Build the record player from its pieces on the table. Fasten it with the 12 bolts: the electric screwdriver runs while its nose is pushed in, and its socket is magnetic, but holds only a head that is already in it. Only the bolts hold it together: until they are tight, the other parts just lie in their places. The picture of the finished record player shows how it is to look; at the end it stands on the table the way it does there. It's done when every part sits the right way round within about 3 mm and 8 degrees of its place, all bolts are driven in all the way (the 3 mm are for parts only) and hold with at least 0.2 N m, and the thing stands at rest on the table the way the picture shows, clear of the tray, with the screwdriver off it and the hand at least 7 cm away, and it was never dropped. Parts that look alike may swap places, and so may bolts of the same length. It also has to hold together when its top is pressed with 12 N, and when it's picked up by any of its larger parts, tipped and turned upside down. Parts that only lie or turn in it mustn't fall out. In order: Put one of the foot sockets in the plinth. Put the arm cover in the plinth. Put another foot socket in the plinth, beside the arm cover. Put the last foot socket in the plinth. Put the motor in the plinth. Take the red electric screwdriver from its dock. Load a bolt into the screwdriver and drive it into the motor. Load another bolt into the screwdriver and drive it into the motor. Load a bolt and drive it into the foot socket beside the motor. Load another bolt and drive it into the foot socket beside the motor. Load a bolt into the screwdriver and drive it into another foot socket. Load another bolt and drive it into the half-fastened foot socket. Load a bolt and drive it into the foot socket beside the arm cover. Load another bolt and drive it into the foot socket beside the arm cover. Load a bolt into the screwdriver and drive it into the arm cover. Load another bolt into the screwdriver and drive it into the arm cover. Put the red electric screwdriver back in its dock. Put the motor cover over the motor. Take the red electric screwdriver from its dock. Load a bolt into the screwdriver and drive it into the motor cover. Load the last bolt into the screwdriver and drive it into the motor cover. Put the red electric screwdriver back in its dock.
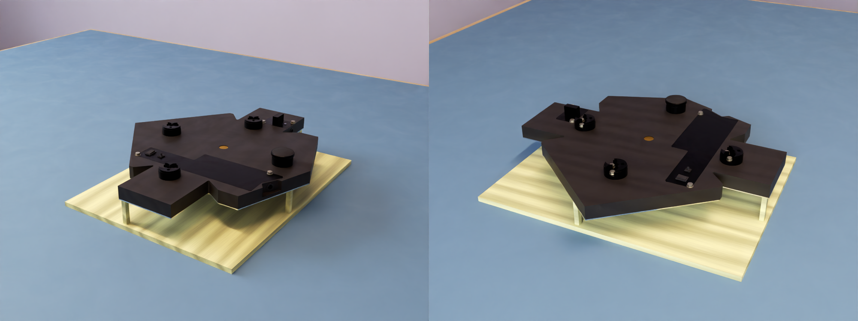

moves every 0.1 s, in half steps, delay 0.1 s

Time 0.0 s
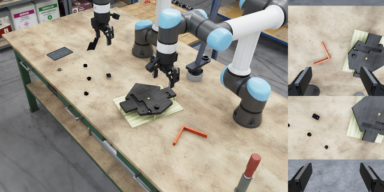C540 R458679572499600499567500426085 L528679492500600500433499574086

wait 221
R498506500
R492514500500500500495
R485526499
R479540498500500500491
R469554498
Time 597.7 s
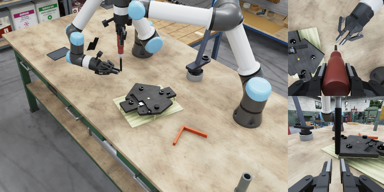C540 R471738593595511470470499405015 L478688590496600499466500594036

R439502531486478513500 L555492472
R427504540480472521500 L571494467
R418506548473464526500 L584498464
R411506553470458531500 L592500460
R410506556468456531495 L593500456
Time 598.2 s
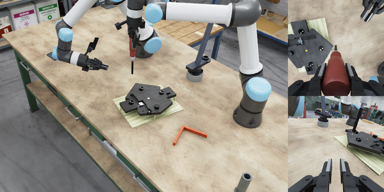C540 R452739604596525491496478402015 L496688581496600499466499594036

R408506558468454533500 L593500454
R406508559468452533500 L591500456
R404508557466452534500 L589502457
R407510552466454534500 L587506459
R406508550469454535500 L589508459
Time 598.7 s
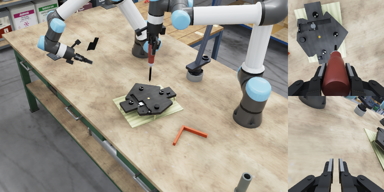C540 R430741618585551514539458418010 L518689570496600500466499594036

R405508553469452535500 L589506457
R405506553467452536503 L584506460
R407504552467454536500 L576508464
R405504553467454536495 L563512470
R404504551467454538500 L547516480
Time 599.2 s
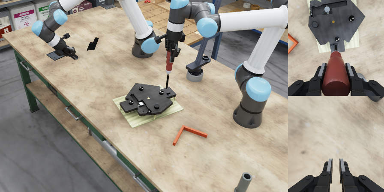C540 R402742633553581523582458461013 L543692559496600500466499594036

R405504553467454538500 L530520486
R407506552469454535500 L515520493
R408510550469456535500 L505518497
R415510542470460533500 L500512498
R426512538474466530500 L500506498
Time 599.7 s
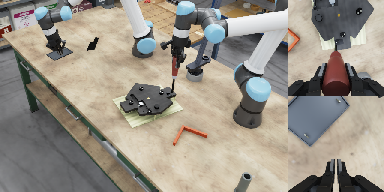C540 R377744647518598511598481508005 L549697556496600499466500594036

R441518531479472525495 L500502500
R460522523485480517500
R477526515492488510500
R487522507495494507500
R494516501
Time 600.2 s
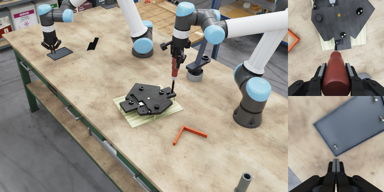C540 R365749654502600498596499529000 L549698556496600499466500594036

R498510500
R500504500500500500500
hold
R500500500
hold
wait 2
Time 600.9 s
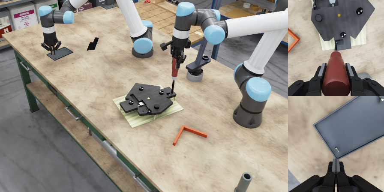C540 R365751654501600498596500530000 L549698556496600499466500594036

hold
hold
hold
hold
hold
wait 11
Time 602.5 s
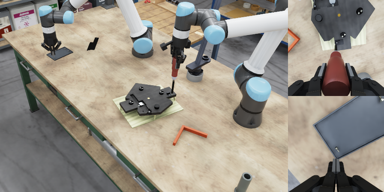C540 R365751654501600498596500530000 L549698556496600499466500594036

hold
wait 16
R500502500
R498508502
R499514504 L500500498
R497520505 L498502498
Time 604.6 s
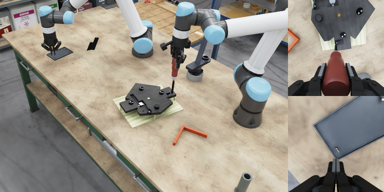C540 R364752654501600498596500530000 L549698556496600499466500594036

R496522503 L498502500
R498522502 L500502500
R498514502 L500502500
R498508502 L500502500
R499504504 L500502500
